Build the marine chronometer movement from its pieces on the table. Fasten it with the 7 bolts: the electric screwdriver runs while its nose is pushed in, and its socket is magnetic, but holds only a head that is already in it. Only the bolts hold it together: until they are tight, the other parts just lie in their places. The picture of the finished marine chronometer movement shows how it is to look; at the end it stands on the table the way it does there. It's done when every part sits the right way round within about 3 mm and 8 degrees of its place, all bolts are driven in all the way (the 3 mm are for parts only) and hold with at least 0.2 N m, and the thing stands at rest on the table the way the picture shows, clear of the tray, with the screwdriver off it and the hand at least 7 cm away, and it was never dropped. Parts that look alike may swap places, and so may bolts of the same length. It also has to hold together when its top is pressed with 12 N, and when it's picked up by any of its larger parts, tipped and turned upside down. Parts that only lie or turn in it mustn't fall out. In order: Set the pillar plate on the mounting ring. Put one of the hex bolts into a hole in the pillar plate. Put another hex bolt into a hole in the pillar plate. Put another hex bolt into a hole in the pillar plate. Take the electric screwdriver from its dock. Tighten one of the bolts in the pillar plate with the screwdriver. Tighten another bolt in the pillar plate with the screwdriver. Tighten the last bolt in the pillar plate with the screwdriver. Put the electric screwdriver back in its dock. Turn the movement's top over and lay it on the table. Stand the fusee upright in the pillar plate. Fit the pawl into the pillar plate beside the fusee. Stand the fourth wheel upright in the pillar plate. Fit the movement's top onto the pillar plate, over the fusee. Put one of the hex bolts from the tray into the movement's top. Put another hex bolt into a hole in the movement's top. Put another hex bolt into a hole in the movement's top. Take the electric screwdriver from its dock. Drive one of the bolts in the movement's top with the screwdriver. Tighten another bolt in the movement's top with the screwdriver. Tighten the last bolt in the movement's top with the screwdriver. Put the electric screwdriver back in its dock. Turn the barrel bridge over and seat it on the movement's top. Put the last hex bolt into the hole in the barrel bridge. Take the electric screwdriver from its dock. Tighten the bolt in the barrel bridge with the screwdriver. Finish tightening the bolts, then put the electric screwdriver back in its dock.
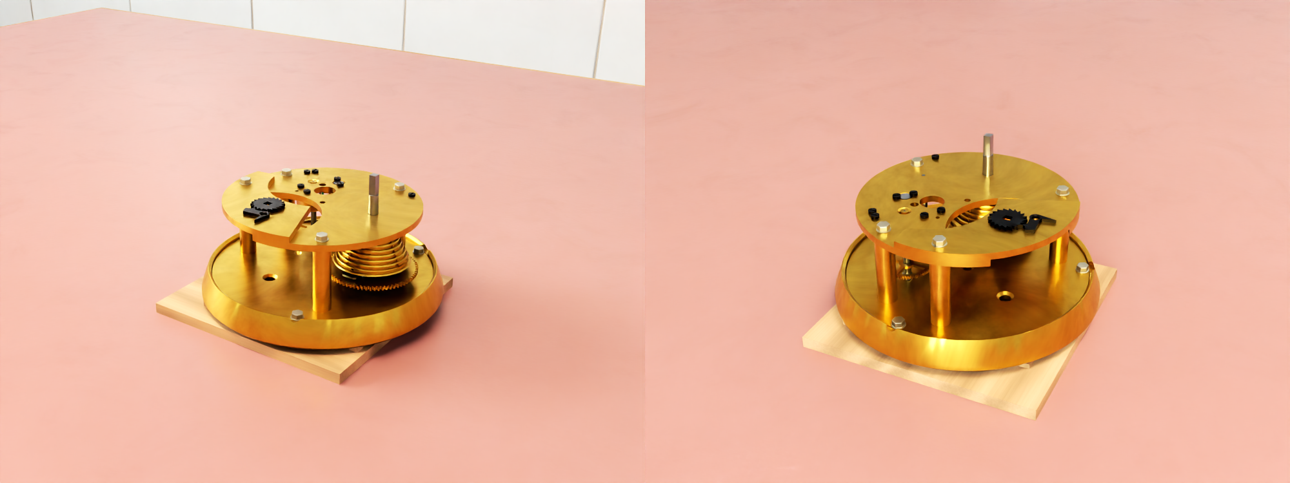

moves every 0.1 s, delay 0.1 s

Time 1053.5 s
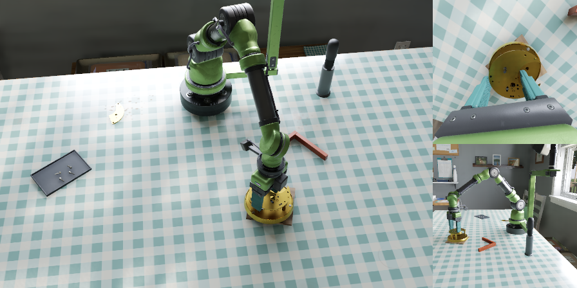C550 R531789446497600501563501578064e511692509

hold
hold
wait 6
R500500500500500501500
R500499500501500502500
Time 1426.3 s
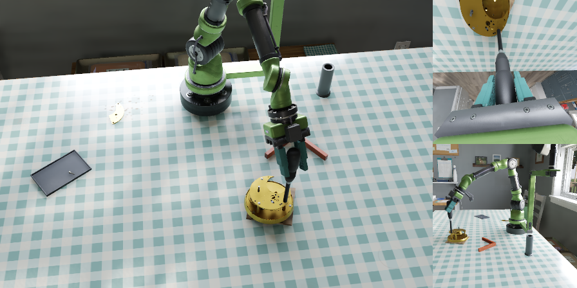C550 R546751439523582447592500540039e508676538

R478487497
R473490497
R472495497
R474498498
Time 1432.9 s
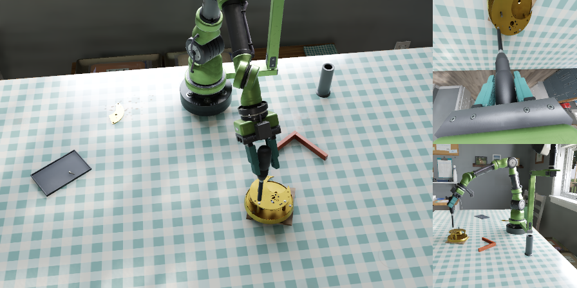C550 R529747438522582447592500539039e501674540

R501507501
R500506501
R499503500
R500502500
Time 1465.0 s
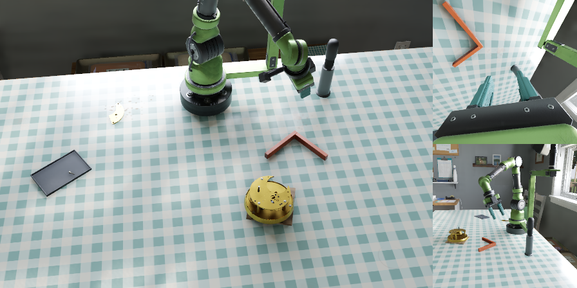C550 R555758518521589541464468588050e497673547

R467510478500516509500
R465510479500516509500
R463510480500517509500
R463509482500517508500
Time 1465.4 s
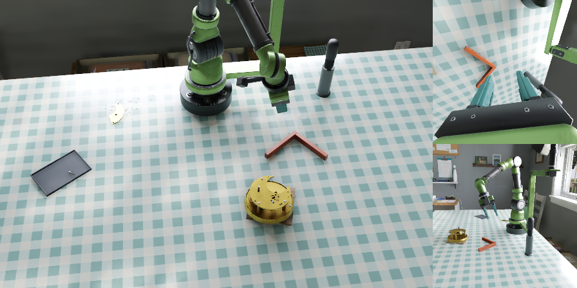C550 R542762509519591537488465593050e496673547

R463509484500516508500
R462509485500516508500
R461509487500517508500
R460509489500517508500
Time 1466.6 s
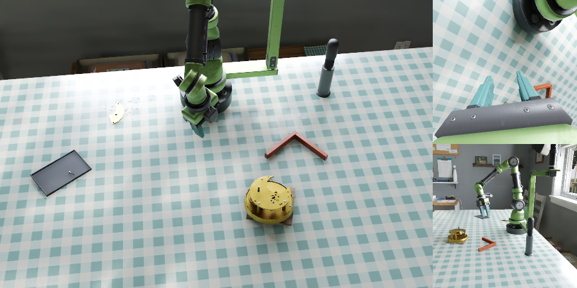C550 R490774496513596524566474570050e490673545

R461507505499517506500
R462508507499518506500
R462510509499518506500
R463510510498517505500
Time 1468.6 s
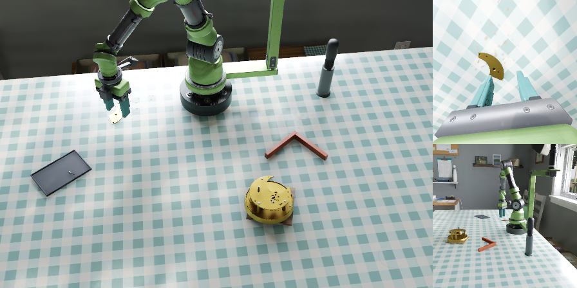C550 R422793531501600501586500448050e473677533

R495503508500506501500
hold
hold
hold
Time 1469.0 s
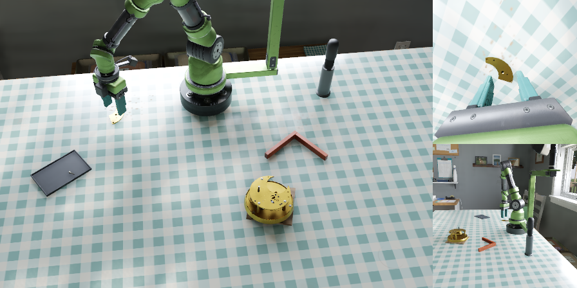C550 R419794534500600500580500440050e470678532

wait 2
R499500500
hold
R500500500
hold
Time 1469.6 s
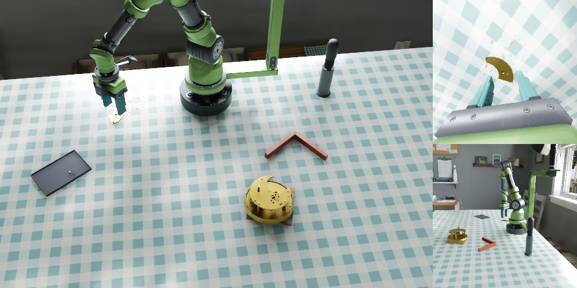C550 R419794534500600500580500440050e470678532

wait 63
R500502500
R500505500
R501508500500501500500
R501510500
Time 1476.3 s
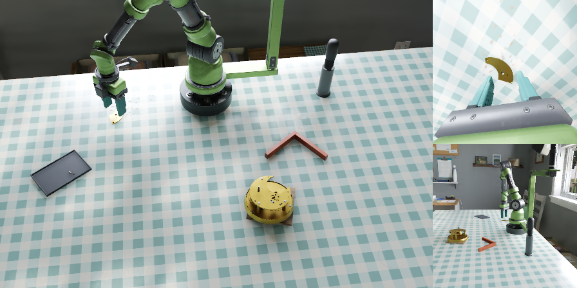C550 R419796534500600500580500440050e469679531

R501512500500501500500
R500513501
R500511501
R500508500
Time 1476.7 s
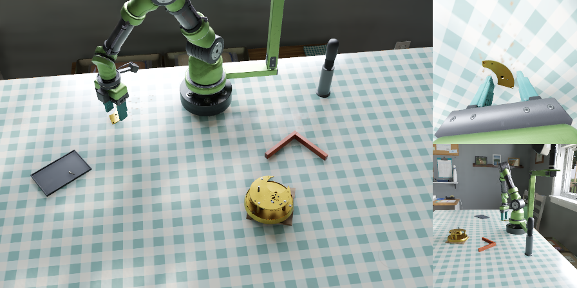C550 R419801535500600500579500439050e465681529

R500505499
R500503500
hold
R501501500
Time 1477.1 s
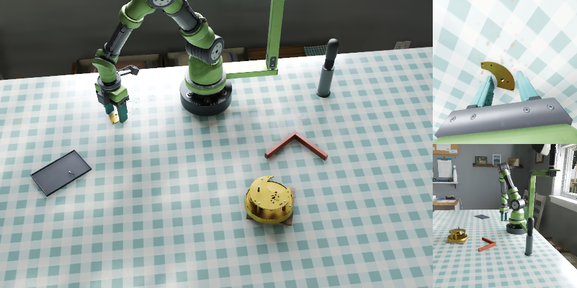C550 R419803535500600500579500439050e464682528

R501500500500501500460
R500500500500500500460
R500500500500500500460
hold
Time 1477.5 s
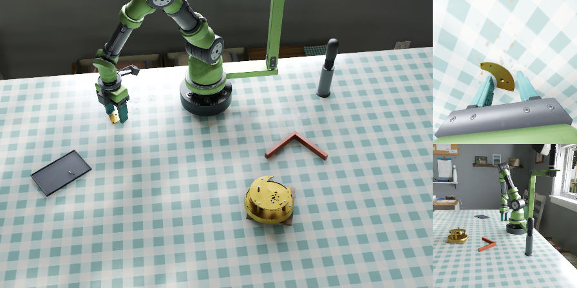C550 R419803534500600500579500439050e464682528

R500500500500500500460
R500500500500500500490
R500500500500500500490
R500500500500500500490
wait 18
R500497500
R500494499
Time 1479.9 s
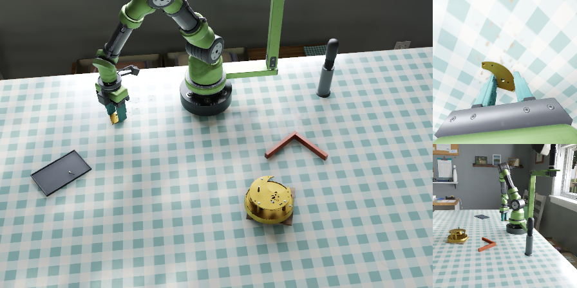C550 R419803535500600500579500439039e464682528

R500489497500499500500
R502483494500498500500
R505478486500495500500
R509476476500492500500
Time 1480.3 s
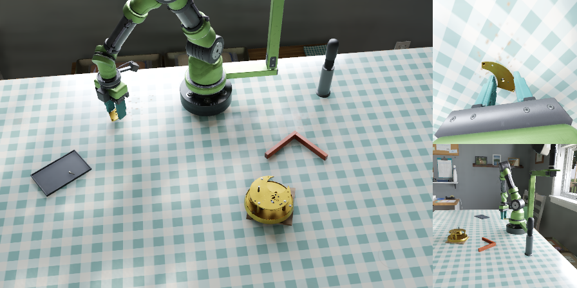C550 R420797533500600500580500440039e468680530

R513477467500489500500
R517480460500487500500
R522483457500486499500
R526485457499486499500
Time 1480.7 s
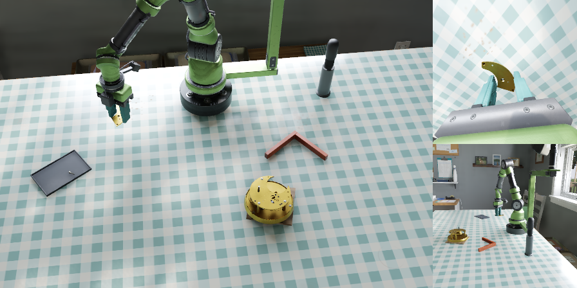C550 R427788517500600500590501455039e478676535

R528486458499485500500
R530487459500485500500
R532489460500486500500
R534491462499487500500
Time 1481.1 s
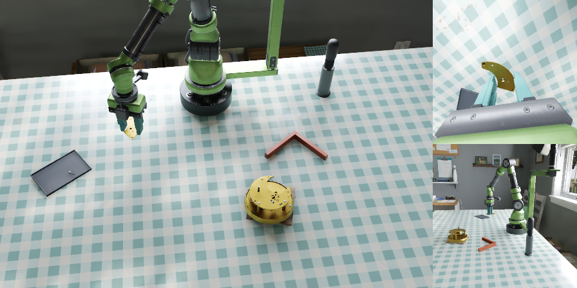C550 R439782499500600500597500476039e484674538

R536493464499487499500
R538495465500486499500
R540496466500486500500
R541496467499487500500
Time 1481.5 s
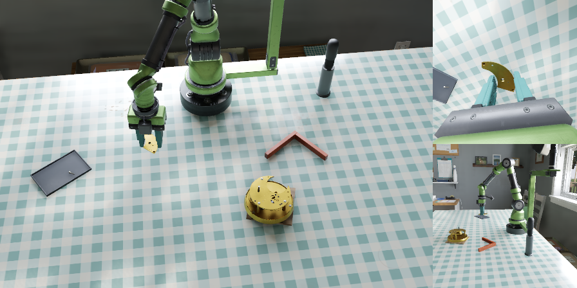C550 R456779483500600500600500497039e488674537

R542496469499487499500
R544496471500487499500
R545497473500487500500e515504489
R545497475499487500500
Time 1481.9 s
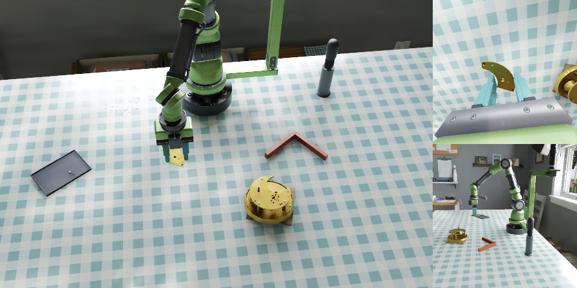C550 R474777470500600500599500516039e492676532

R548498478500487500500
R550498480500487500500
R550499484500488499500
R550500487499488499500
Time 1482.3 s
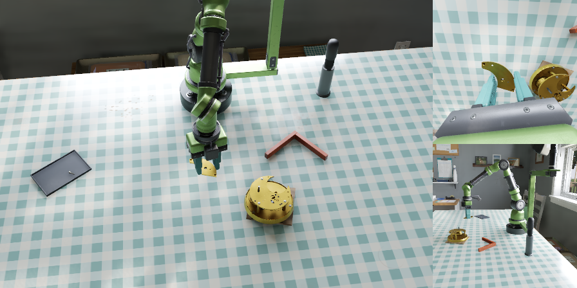C550 R496776461500600500593500536039e499678528

R550502489499487500500
R550503491500487500500
R550505494500488500500
R551507495500488500500
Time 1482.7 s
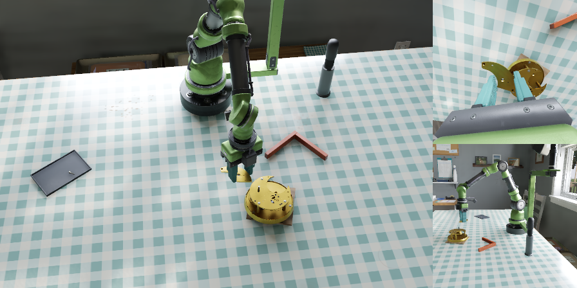C550 R518777457500600500585500553039e505681524

R547508497500489499500
R540509500500490499500
R529507501499493500500
R519505501499495500500
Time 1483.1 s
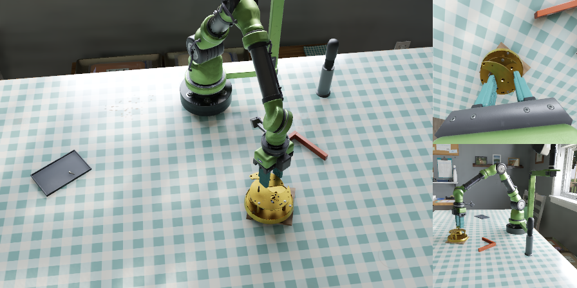C550 R537781456500600500576500565039e513685520

R510502500e507503500
R504501500
hold
hold
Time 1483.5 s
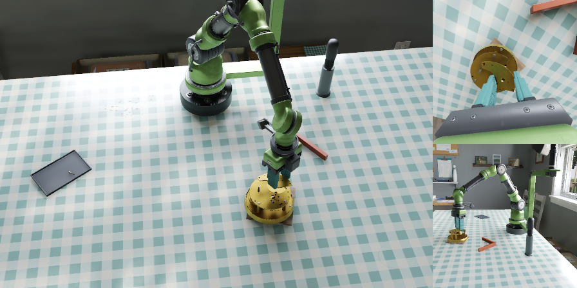C550 R541782456500600499574500568039e516686520

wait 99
R500502500
R500504500500499500500
R500507500
R500509500500498500500
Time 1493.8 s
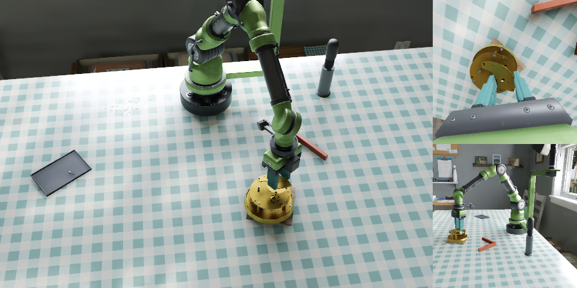C550 R541784456500600499573500568039e516687519

R500510500
R500509500500499500500
R500506500
R500503500
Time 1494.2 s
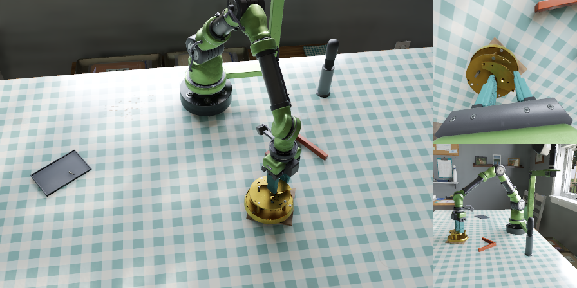C550 R541788456500600499572500570039e517688518

R500502500
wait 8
R500501500500500500509
hold
R500501500501499500514
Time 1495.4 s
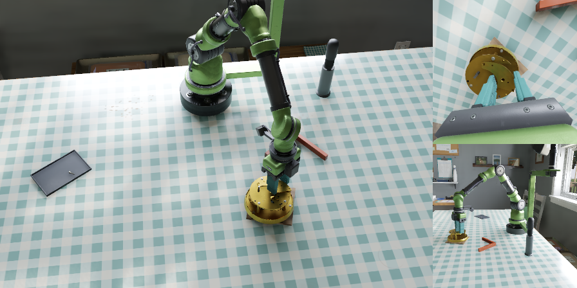C550 R541788456500600499572501570039e517688518

R500501500501499500507
R500501500500500500500
R500501499500500500497
hold
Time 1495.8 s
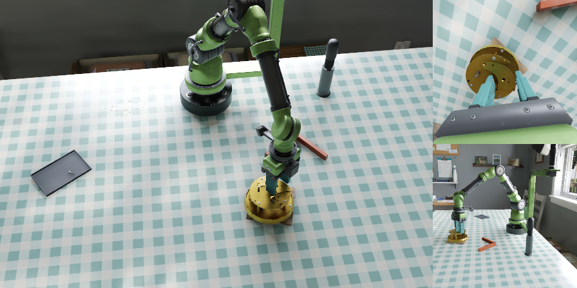C550 R541788456500600499571501570046e517688517

R501499501
R500497500500500500497
R500492500
R500487500
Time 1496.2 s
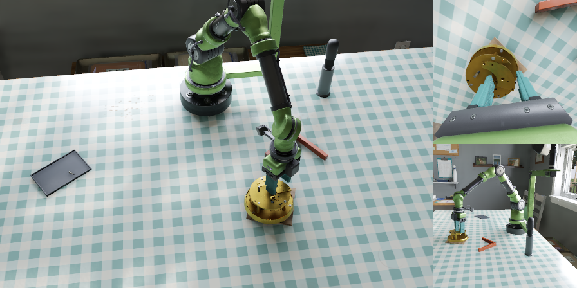C550 R541787456500600499571500570050e517688518

R499485500500500500509
R499485500
R500487501
R500490501500500500497
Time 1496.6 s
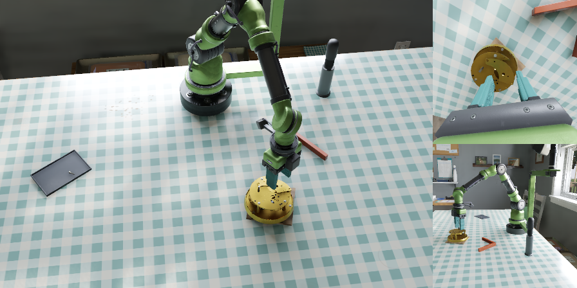C550 R540781456500600499571500570049e515686520

hold
hold
hold
hold
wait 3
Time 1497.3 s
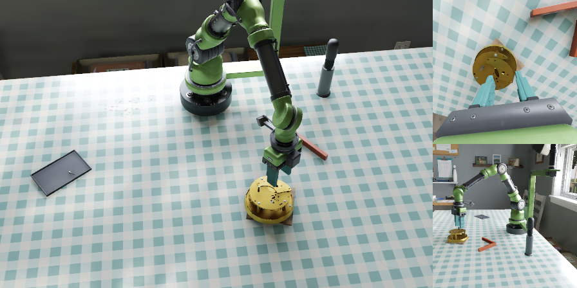C550 R540779456500600499571500570045e515685521

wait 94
R500499500
R501497500498500501500
R501494500496499502477
R501492501493498504500
R500491501490497505500
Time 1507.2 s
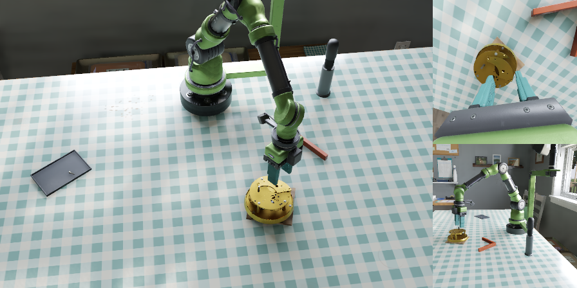C550 R541777456498600495571505570045e515684522

R501490501487497507500
R500491502486497509500
R501493502485496509500
R501496502485496509500
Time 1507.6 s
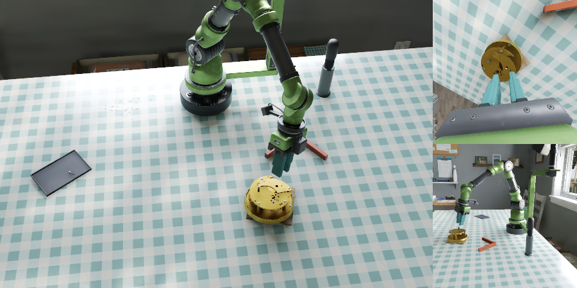C550 R541773457488596475565527571022e515681530

R501498502486496509500
R501499502486496509500
R501500502485497510500e509501511
R501501502485497510500
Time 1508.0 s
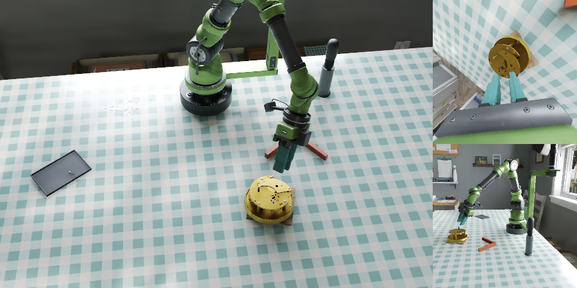C550 R541772458478586454556550566022e518679538

R501502502486497510500e512504507
R501504503486497510500
R501505504486498511500
R501505503486498511500
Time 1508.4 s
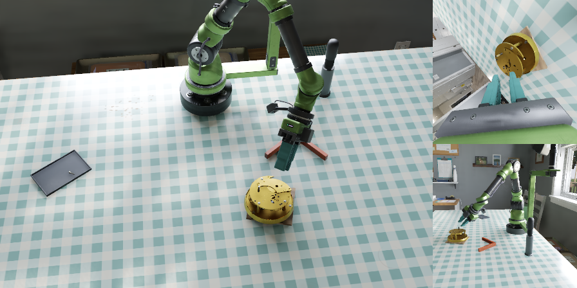C550 R542774459468569435544571555022e523681541

R502506502486497511500
R502507503486497511500
R502508503486498511500
R501510503486498511500
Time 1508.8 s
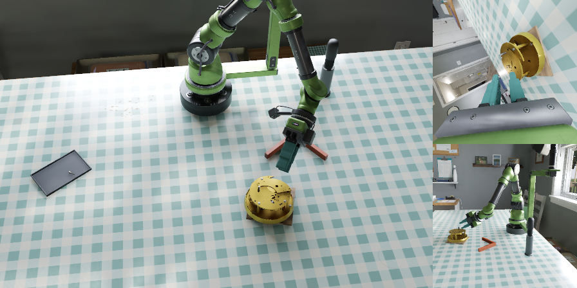C550 R543776460461548421529587539022e531686540

R501513504486499511500
R502514504487499510500e526528488
R502514504488499509500e523528489
R501513504490499508500e521526492
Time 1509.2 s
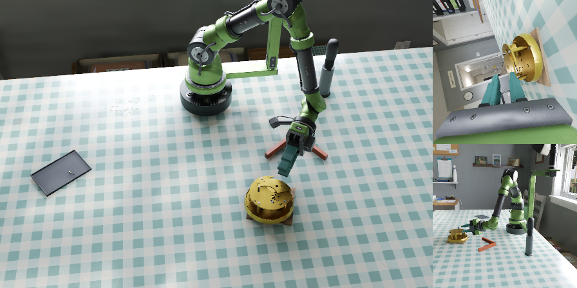C550 R543782462457525413513597521022e543696536

R501511503493499506500
R501508502496500504500e509514496
hold
hold
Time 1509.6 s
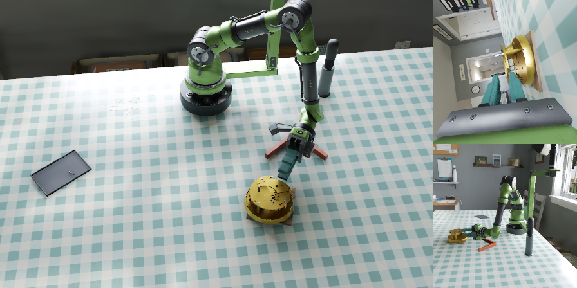C550 R544786463456513411506599511022e550706533

hold
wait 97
R500501499
R499501498e498501495
R497501496
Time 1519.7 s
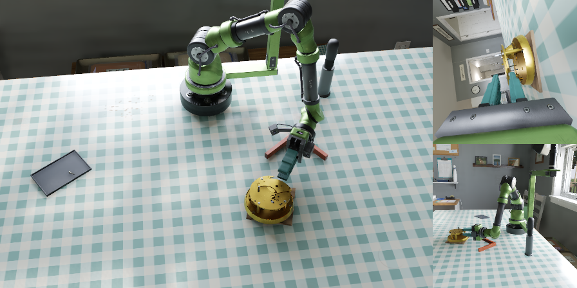C550 R544786463456513411506599512022e550706533

R496501495e496500491
R496501493
R496501492e495501489
R496502491
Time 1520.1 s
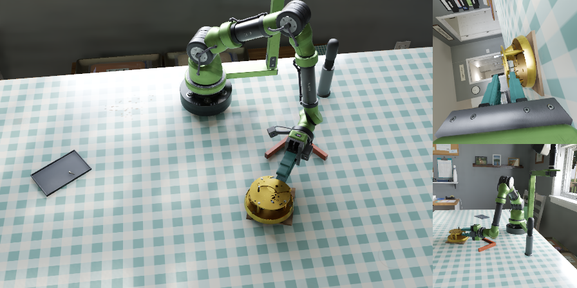C550 R542786461456513411506599512022e548706530

R495502491e495501488
R496501491
R496501492
R497501494
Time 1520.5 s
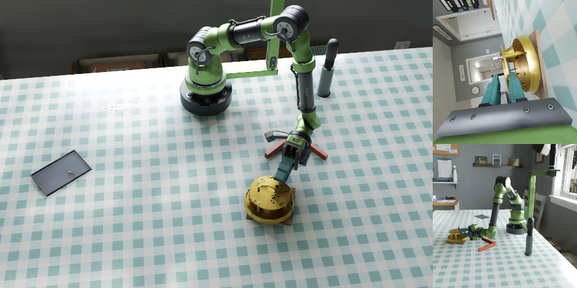C550 R541787457456513411506599512022e546706525

R497501496
hold
R500500499
R500500500500500500478
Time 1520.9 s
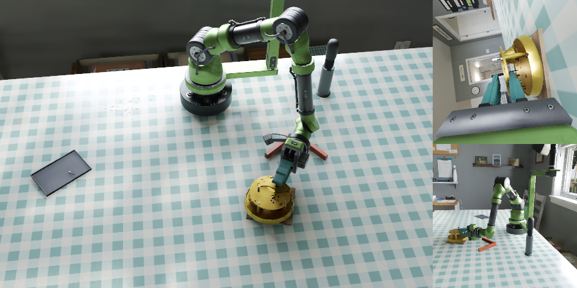C550 R539787455456513411506599512022e546707524

R500500500
hold
hold
hold
hold
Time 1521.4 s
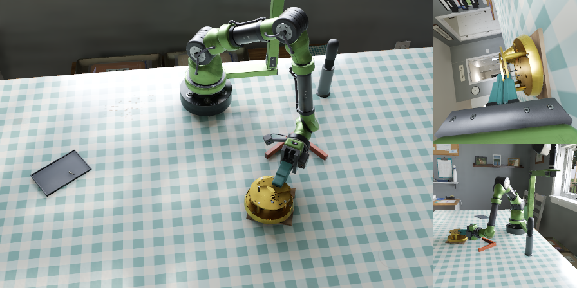C550 R539787455456513411506599512005e546707524

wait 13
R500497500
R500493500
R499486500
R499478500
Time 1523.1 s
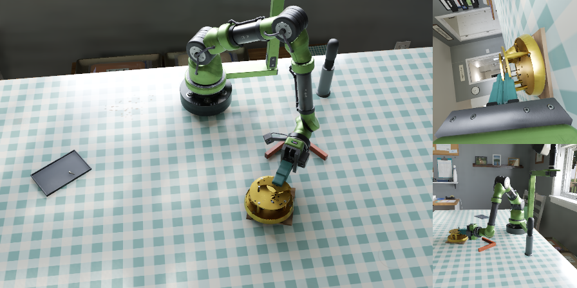C550 R539786455456513411506599512004e545706525

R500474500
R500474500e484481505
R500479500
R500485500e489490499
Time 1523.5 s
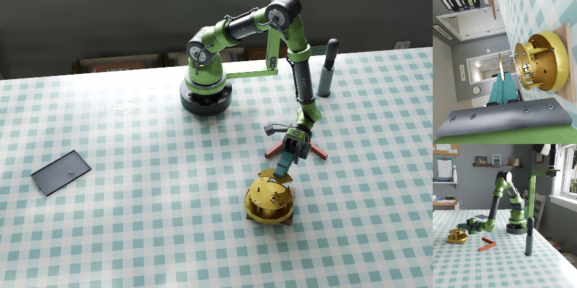C550 R539775455456513411506599512005e539696528

R501491500501499503500
R500496499503499508500
R501499500507498515500
R500500500512496523500
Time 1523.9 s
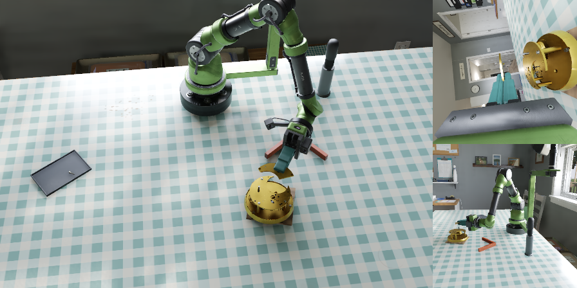C550 R539772455456513411500599514005e537695528

R500500500515495531500e500500501
R500500500518495537500e499500497
R500500500520495540500
R499500499520494541500e500500500
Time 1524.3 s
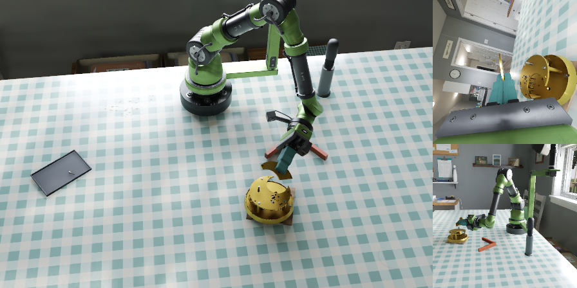C550 R540772455456513411457584533004e537695528

R500500500520494541500e499500498
R500500500521494541500
R500500500521494541500e500500501
R500500500520494541500e500500499
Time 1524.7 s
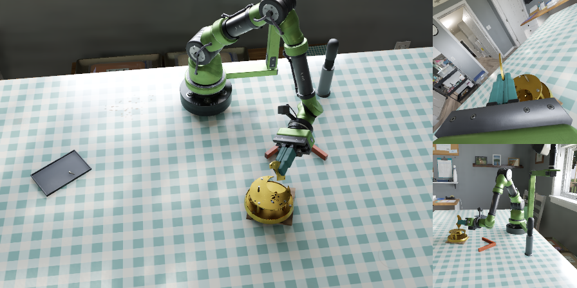C550 R539772455456513411416530546004e537695528

R500500500520494542500
R500500500520494542500e500500499
R501500500521494541500
R500499500521494541500
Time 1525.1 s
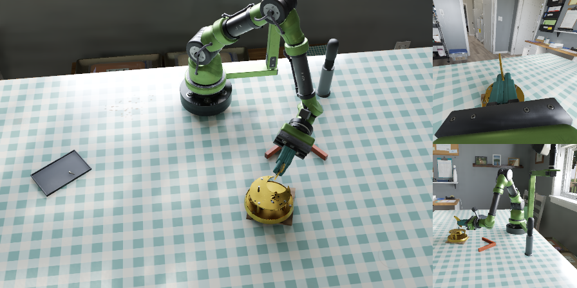C550 R539772455456512411415462537004e537695528

R500499500520494541500e499500499
R500500500520494541500
R500500500519495538500e501500500
R500500501517495533500e499500498
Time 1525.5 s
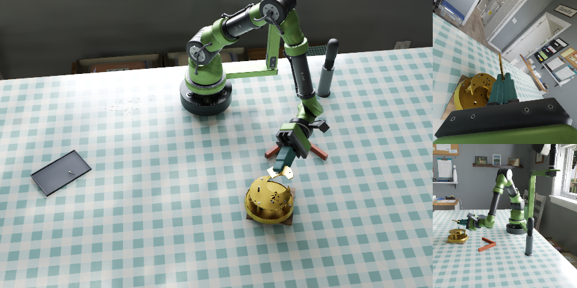C550 R539771455456512411454412511004e538695528

R500500500513496525500e497500496
R500500500508498517500
R500501500505500510500
R500503500502502504500
